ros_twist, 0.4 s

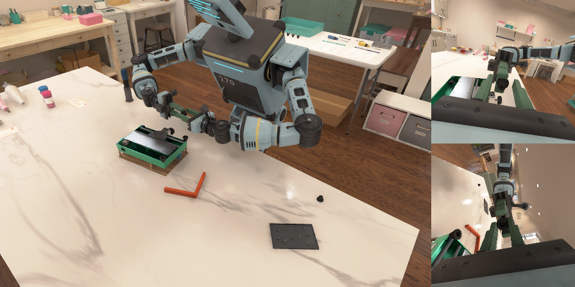R 473 -5 206, 0 100 0, 0 0 100, 24. L 470 9 209, 0 -100 0, -100 0 0, 42. Base. Camera 1161 777 827, -60 -52 -60, -65 76 1

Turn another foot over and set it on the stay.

right_twist: {linear: {x: 0.003, y: -0.023, z: -0.001}, angular: {x: -0.04, y: -0.07, z: 0.00}}
right_gripper: {position: 0.000}
left_twist: {linear: {x: 0.001, y: 0.023, z: -0.001}, angular: {x: 0.02, y: 0.00, z: 0.00}}
left_gripper: {position: 0.042}
cmd_vel: {linear: {x: 0.000, y: 0.000}, angular: {z: 0.000}}
